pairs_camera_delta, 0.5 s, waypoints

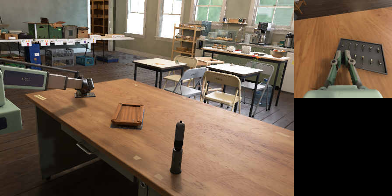R -500 -27 1798, -50 26 83, 83 -13 54, 11. Base. Camera 578, 6 -95 -31

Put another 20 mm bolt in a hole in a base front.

position x=-2 y=-7 z=-4 rotation rx=+0.0 ry=-0.3 rz=-0.1 | base forward=+0 left=+0 turn_left=+0.0
